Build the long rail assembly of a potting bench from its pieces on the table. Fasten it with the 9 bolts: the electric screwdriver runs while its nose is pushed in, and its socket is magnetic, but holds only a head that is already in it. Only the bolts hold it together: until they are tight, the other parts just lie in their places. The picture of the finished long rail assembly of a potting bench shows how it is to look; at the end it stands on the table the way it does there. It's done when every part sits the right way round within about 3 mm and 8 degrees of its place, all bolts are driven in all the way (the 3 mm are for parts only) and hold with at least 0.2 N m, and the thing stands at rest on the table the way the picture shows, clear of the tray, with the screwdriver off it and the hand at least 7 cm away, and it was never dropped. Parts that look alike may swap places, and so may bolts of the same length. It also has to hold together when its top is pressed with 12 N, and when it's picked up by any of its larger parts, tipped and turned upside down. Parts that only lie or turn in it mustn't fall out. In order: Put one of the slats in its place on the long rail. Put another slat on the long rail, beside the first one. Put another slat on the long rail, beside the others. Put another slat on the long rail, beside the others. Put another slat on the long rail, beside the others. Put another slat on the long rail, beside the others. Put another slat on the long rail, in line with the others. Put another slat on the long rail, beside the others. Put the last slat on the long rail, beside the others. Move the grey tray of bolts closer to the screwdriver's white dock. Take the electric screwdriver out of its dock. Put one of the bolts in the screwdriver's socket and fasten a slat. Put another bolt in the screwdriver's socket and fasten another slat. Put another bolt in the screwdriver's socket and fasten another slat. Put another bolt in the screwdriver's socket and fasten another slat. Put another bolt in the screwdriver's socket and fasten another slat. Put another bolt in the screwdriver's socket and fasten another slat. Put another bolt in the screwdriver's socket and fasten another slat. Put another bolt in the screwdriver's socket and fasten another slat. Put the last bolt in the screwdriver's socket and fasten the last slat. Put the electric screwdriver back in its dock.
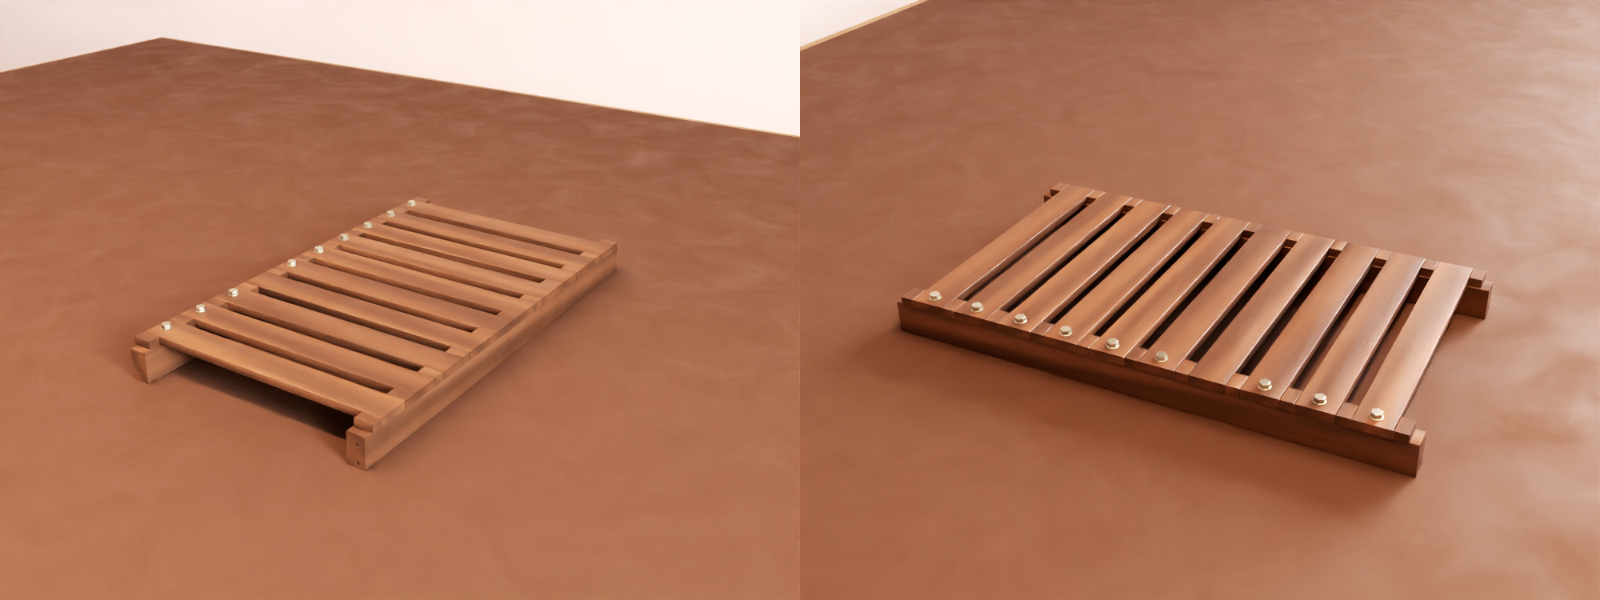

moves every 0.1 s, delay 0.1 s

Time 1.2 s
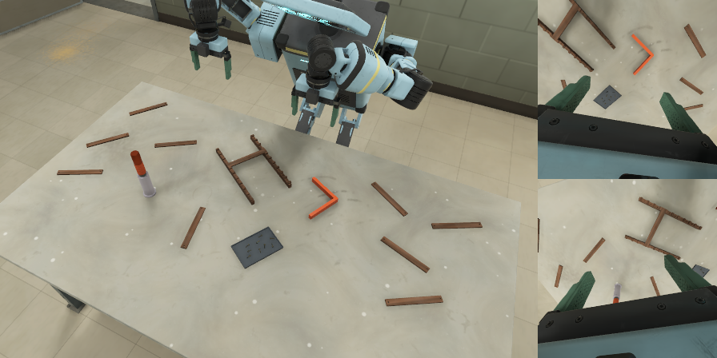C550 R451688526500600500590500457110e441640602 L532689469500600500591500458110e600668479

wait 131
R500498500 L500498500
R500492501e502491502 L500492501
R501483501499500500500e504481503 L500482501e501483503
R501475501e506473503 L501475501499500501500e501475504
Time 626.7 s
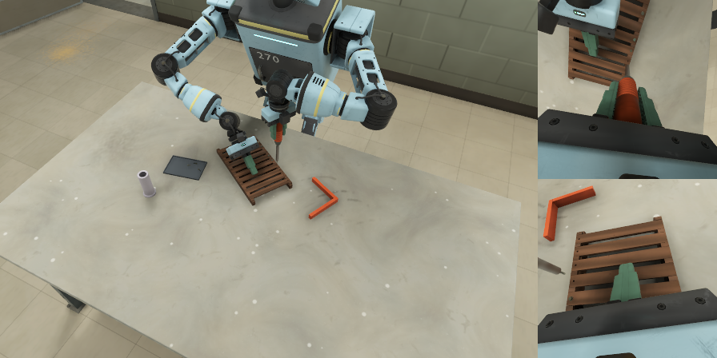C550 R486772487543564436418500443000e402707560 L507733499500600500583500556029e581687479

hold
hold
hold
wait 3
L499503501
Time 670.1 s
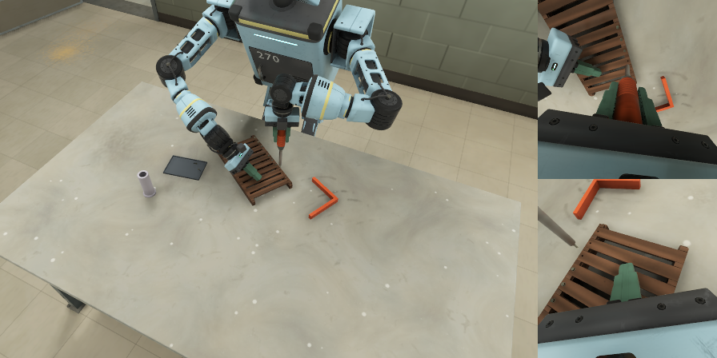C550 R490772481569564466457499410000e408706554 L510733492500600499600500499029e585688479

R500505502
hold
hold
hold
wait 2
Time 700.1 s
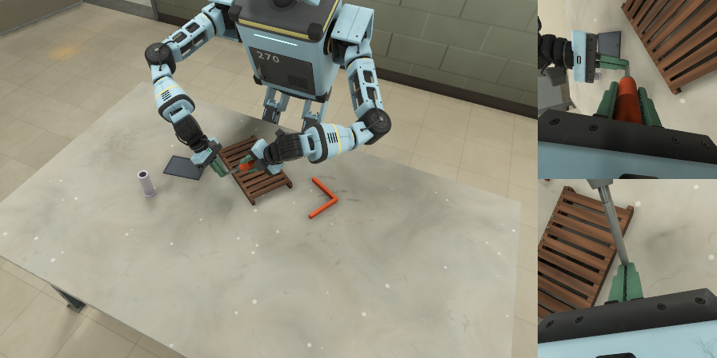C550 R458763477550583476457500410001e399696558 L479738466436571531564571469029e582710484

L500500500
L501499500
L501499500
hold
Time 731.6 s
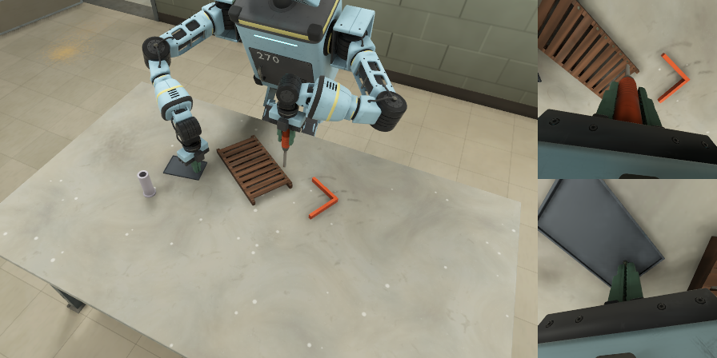C550 R429778497500600500568500573002e397690559 L513730487498600500590502457029e590690480

R505483498500506498500 L502499497501495508500
R512482497501514496500e501491498 L502499496501494511500
R518484495502522494500 L501499495501493513500
R524488493503530493500 L501499494502493514500
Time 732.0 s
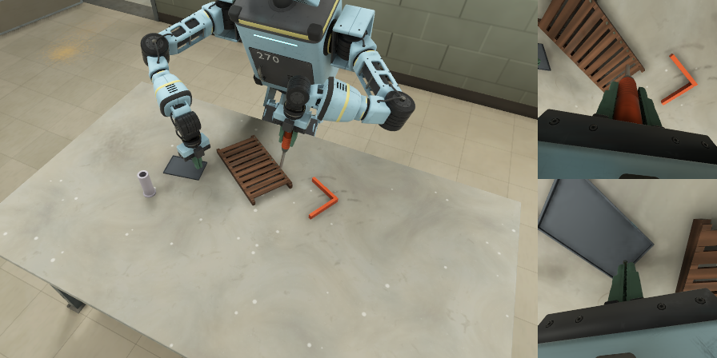C550 R433771495505600501582495558002e397687558 L514729485482598500592517465029e599692483

R528493492504536491500 L501499494502492514500
R530495490504538491500e508503492 L501498494502492514500
R530496490506539490500 L501498495503493514500
R530494489508539490500 L502498495503493514500
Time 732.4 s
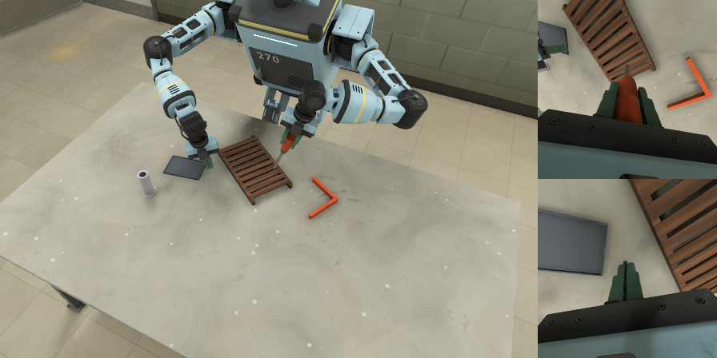C550 R446769492519598501598481504002e400689555 L514729482462592500590537477029e610695489

R530494489509539490500e511504491 L502498494503493514500
R531494490510538490500 L502498494504493514500
R531494491512538490500 L502498495505493514500
R531495492514537490500e511504491 L502498495505494514500
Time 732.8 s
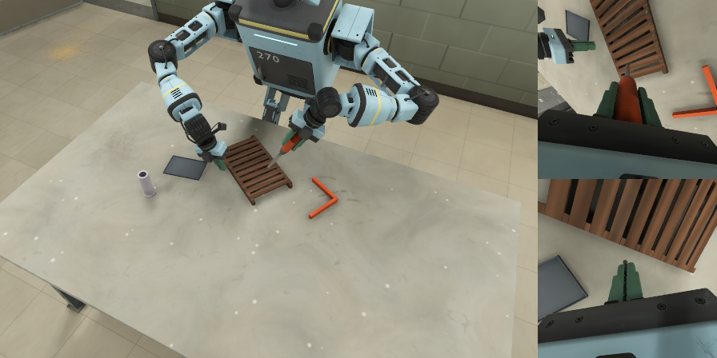C550 R460766487534594501580472447002e405691551 L515729480443582500582557489029e621695496

R531494491515537490500 L502498495504494513500
R531494491516536490500 L500500496503495510500
R531494491517535490500 L497502497502497507500
R529495491517532491500e513503492 L495504498502498505500
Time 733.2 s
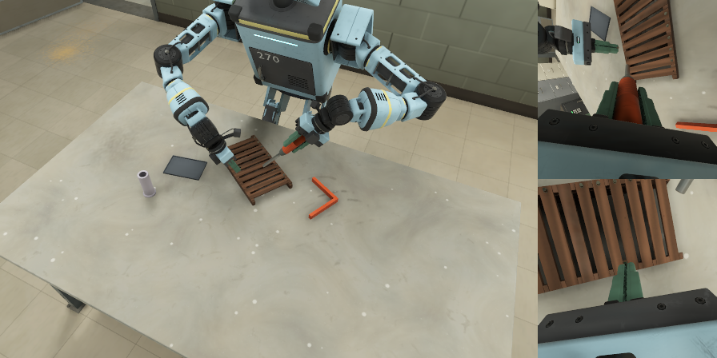C550 R473763484548588501535482408002e411693548 L515729478431572500572569497029e626696500

R525495492516528492500 L495505499
R519496493513522493500 L495505500
R513498495509515495500 L496504500
R507499497505508498500 L498502500
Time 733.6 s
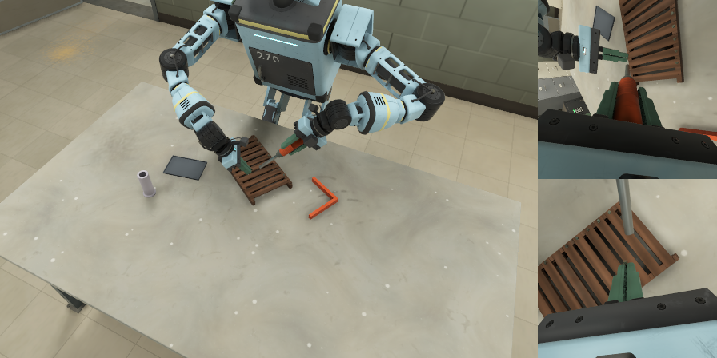C550 R482762481556583500504498400002e414694545 L513731478429571500571571499029e626697500

R503500500501503499500
hold
R499500500
hold
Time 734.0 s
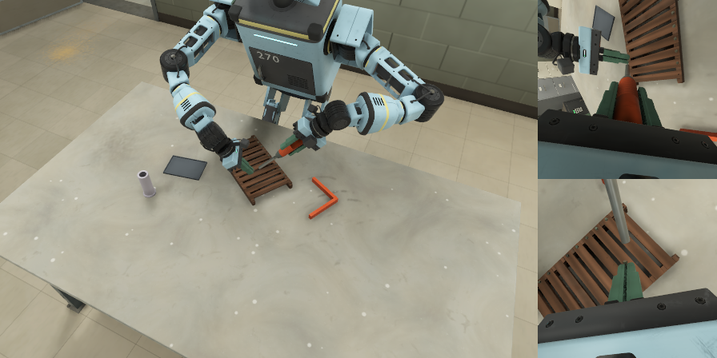C550 R483762480557582499499500400002e415695545 L513731478429571500571571499029e625698500

hold
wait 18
L498501501
L496503502
L493506504
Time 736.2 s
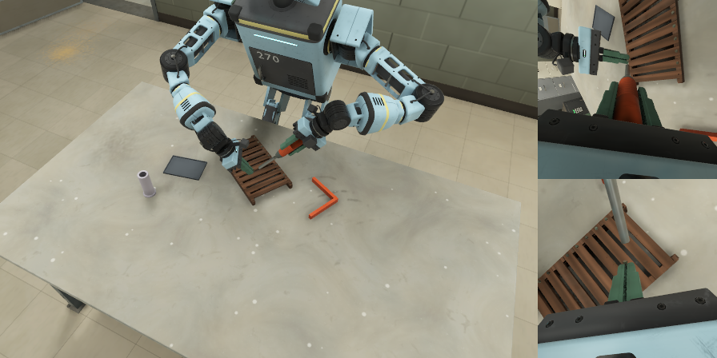C550 R483762480557582499499500400002e415695545 L512732478430571500571570499029e625698499

L491509505
L491509505
L494506503
R500499500 L496504501
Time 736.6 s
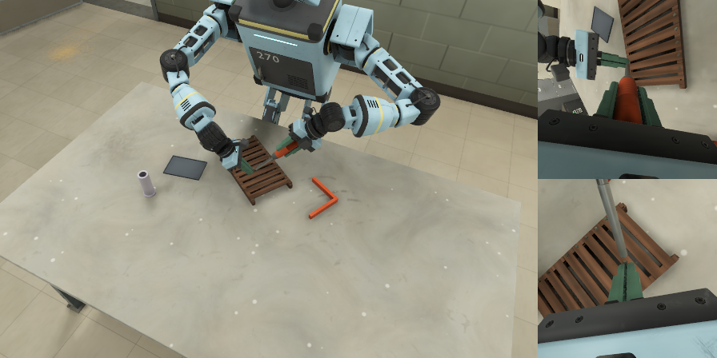C550 R483762480557582499499500400002e415695545 L509735480429571500571571499029e622701498

L498503500
L499501500
L499501502
L500501502
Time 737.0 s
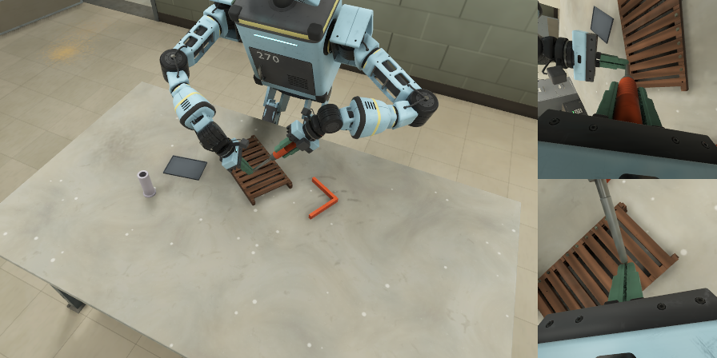C550 R483762480557582499499500400002e415695545 L508736480429571500571571499029e621701498

hold
L501501499
L500501497
L499500497
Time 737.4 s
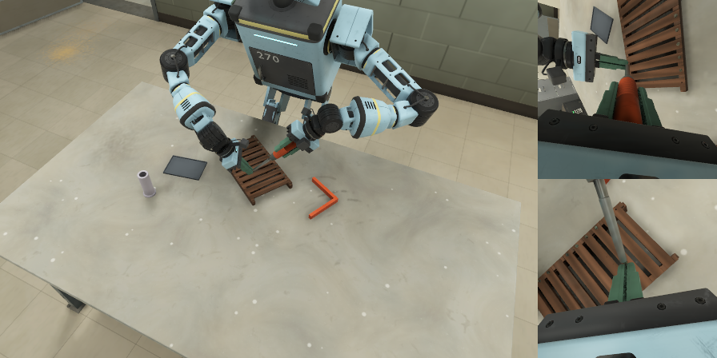C550 R482762480557582499499500400002e415695545 L508737480429571500571571499029e622701498

L498499498
L497498499
L497498501
L498498503
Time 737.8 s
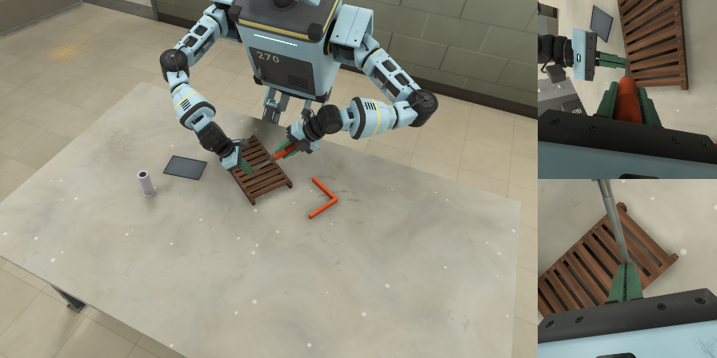C550 R482762480557582499499500400002e415695545 L508736479430571500571570499029e621702498

L498499504
L499500503
L500501502
L500502501
